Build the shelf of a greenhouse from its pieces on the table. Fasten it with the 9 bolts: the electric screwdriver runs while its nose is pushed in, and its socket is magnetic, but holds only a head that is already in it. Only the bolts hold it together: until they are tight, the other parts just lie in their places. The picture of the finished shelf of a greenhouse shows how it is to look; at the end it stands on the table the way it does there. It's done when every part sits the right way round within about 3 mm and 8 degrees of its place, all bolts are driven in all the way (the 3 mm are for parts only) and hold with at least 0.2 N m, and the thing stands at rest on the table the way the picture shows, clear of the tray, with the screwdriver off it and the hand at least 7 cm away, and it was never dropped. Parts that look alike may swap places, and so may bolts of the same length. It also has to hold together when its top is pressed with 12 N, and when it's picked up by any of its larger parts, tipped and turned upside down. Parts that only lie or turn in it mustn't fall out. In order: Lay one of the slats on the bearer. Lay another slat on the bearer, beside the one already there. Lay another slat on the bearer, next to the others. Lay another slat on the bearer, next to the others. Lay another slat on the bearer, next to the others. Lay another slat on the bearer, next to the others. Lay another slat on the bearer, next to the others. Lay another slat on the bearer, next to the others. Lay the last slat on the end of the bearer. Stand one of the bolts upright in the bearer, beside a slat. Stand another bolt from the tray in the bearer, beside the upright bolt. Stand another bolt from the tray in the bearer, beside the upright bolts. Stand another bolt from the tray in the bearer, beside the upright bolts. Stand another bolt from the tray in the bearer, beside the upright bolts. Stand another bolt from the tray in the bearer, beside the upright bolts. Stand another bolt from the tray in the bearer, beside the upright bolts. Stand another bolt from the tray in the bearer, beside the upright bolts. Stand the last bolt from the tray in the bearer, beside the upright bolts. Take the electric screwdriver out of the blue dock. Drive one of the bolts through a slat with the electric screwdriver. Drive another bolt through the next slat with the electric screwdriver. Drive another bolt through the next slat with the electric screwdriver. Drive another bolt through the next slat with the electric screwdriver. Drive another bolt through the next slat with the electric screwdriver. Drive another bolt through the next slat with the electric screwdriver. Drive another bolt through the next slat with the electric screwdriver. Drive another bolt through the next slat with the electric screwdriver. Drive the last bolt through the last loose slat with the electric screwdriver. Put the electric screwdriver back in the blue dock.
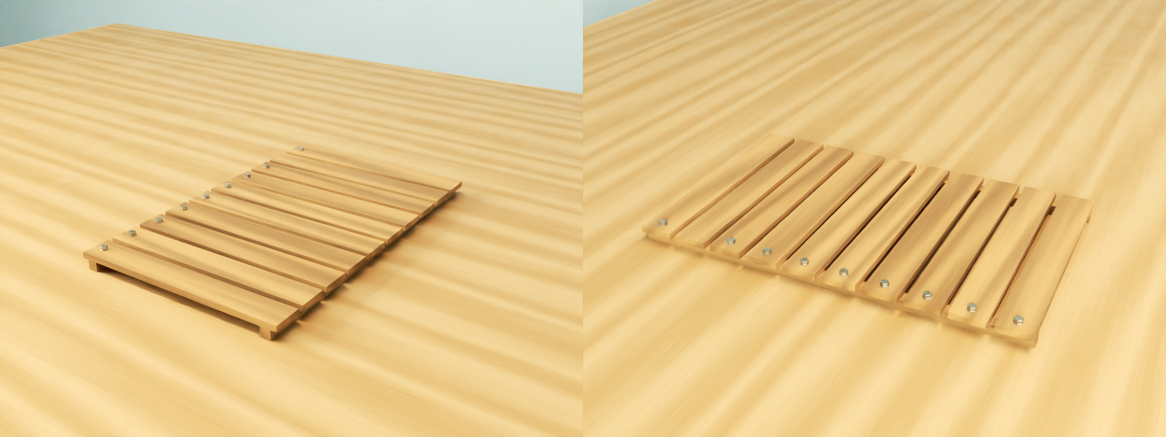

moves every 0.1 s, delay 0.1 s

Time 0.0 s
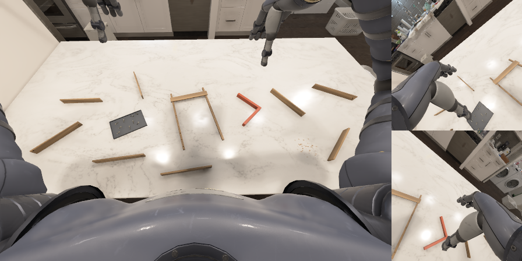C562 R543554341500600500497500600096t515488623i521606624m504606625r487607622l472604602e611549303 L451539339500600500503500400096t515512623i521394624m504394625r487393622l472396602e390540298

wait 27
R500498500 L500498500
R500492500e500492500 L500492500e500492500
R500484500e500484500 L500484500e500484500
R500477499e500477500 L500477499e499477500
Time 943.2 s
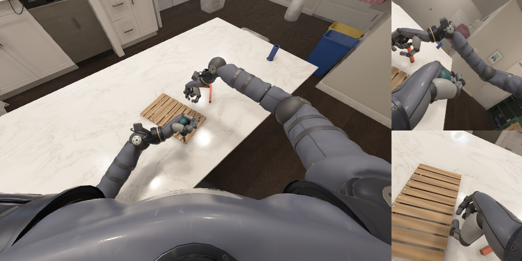C562 R494635363487592463428517568004t518533607i518561608m507544574r490541566l479539560e577587312 L505606306595503470470509405000t536435602i520463569m506464569r491469565l479470563e412626231

hold
Li501492485
hold
hold
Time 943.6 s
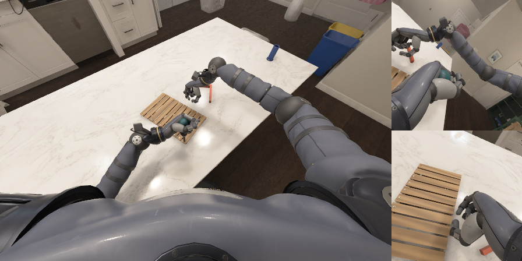C562 R494635363487592463428517568004t518533607i518561608m506544574r490541566l479539560e577587313 L505606306595503470470510405000t536435602i520463569m506464569r491469565l479470563e412626231

hold
L500513502
L497510503
L494507504
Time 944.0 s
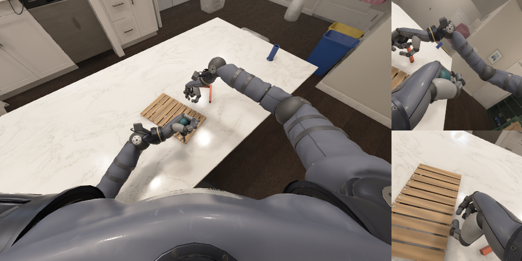C562 R494635363487592463428517568004t518533607i518561608m507544574r490541566l479539560e577587313 L505606306595503470470509405000t536435602i520463569m506464569r491469565l479470563e412626231

L495506504
L496506503
L498506502
L499506501
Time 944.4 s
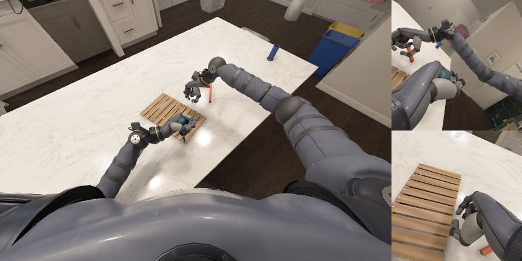C562 R494635363487592463428518568004t518533607i518561608m506544574r490541566l479539560e577587312 L503605307595500469469509405000t536435602i520463569m506464569r491469565l479470563e413626230

L499505501m499492485
Lr499489489
hold
hold
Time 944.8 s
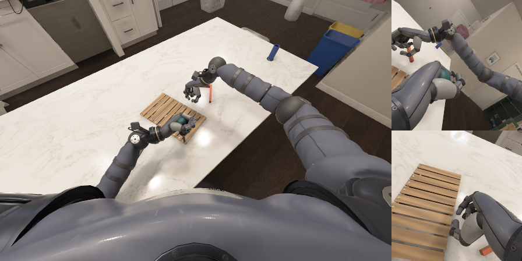C562 R494635362487592462428518568004t518533607i518561608m506544574r490541566l479539560e577587312 L503605307595499469469508405000t536435602i520463569m505464569r491469565l479470563e413626230

hold
hold
Le497498500
hold
L500504501i502492485
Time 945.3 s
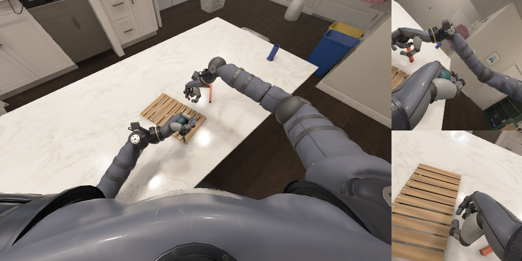C562 R494635362487592462428518568004t518533607i518561608m506544574r490541566l479539560e577587312 L503605307595499469469508405000t536435602i520463569m505464569r491469565l479470563e412626230

Lm500491486l499489483
hold
hold
L500505500i501492485
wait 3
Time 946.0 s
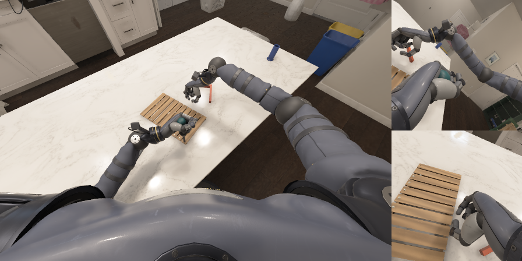C562 R494635362487592462428518568004t518533607i518561608m506544574r490541566l479539560e577587312 L503605306595499469469509405000t536435602i520463569m505464569r491469565l479471563e411625231

Lt499494496
Lr499489488
hold
hold
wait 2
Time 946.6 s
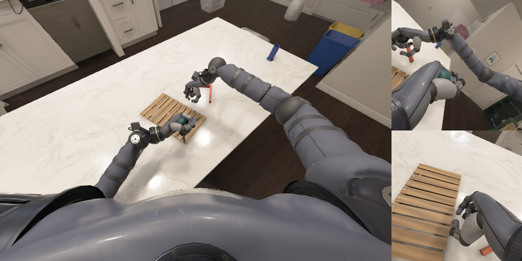C562 R494635362487592462428518568004t518533607i518561608m507544574r490541566l479539560e577587312 L503605306595499469469509405000t536435602i520463569m505464569r491469565l479471563e411625231

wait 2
L498504502498500497500
L493502506495500494500t498494497
L487500511492500491500r498489489
L481499515490500488500
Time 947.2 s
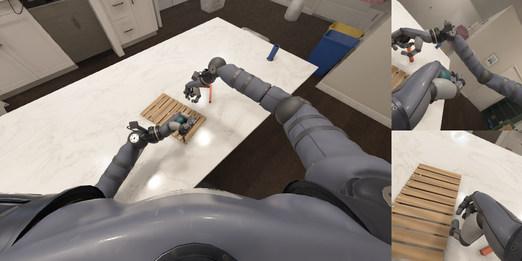C562 R494635362487592462428518568004t518533607i518561608m507544574r490541566l479539560e577587312 L501604308595494469470507405000t536435602i520463569m505464569r491469565l479471563e412625231

L478500518488500486500
L476501520488500485500
L476503519488500486500
L479505516489500488500t497494496
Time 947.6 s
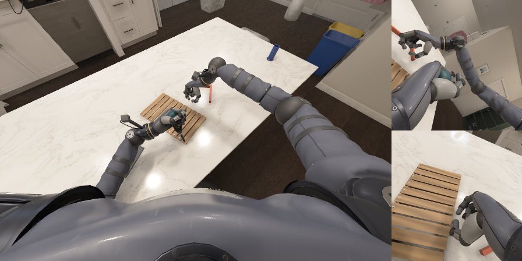C562 R494635362487592462428518568004t518533607i518561608m507544574r490541566l479539560e577587312 L491602316591468472470496405000t536435602i520463569m505464569r491469565l479471563e415627231

L484506513492500490500r499489489
L491503507
L496501503l500488484
L499500501t498494496
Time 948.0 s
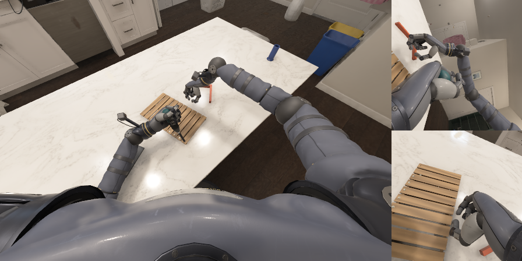C562 R494635362487592462428518568004t518533607i518561608m507544574r490541566l479539560e578587312 L487601319587458475469492405000t536435602i520463569m505464569r491469565l479471563e417628231

L499500501
L499498501
L499496501m500491486
L498495500
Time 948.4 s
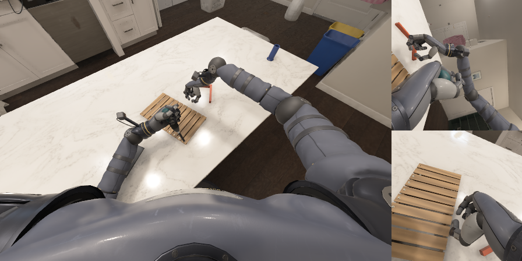C562 R494635362487592462428518568004t518533607i518561608m506544574r490541566l479539560e577587312 L486601320587458475469492405000t536435602i520463569m505464569r491469565l479470563e417628231

L496495502
L489494508501500502500
L481494516503500503500
L471495523504500505500l499489484
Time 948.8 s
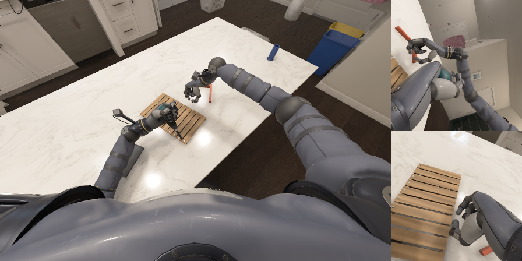C562 R494635362487592462428518568004t518533607i518561608m506544574r490541566l479539560e577587312 L482598323588460474469493405000t536435602i520463569m505464569r491469565l479470563e414627235

L465497528505500506500
L460498532506500506500
L459498534506500506500
L460499533506500507500
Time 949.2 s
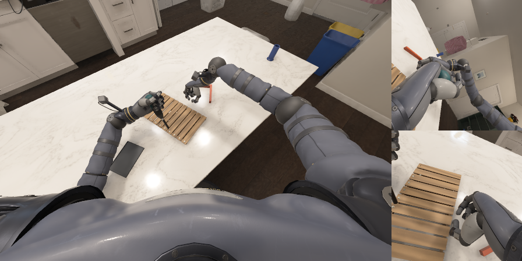C562 R494635362487592462428518568004t518533607i518561608m507544574r490541566l479539560e578587312 L468598334591468472470498405000t536435602i520463569m505464569r491469565l478471563e409624244

L462499529505499506500
L468500524504499505500e487487525
L475500519504500505500
L484502513t499494497
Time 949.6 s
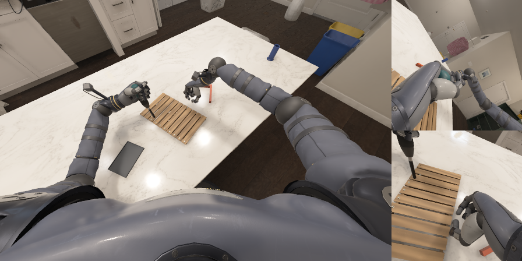C562 R494635362487592462428518568004t518533607i518561608m506544574r490541566l479539560e578587312 L452598347593479470470502405000t536435602i520463569m505464569r491469565l478471563e403618258

L492503507502500502500
hold
L501500500
Lt498494496
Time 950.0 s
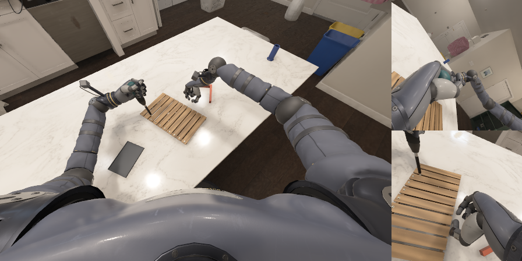C562 R494635362487592462428518568004t518533607i518561608m507544574r490541566l479539560e578587312 L449599349593480470470503405000t536435602i520463569m505464569r491469565l478471563e402617261

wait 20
Lt497494496
hold
hold
hold
hold
hold
Lt498494497
hold
hold
hold
hold
hold
hold
hold
Lt499494496
Lr499489490
hold
Ll500488484
Li502492484
Lm501491486
hold
Lr499489489
L500500499m500491486
L501501499
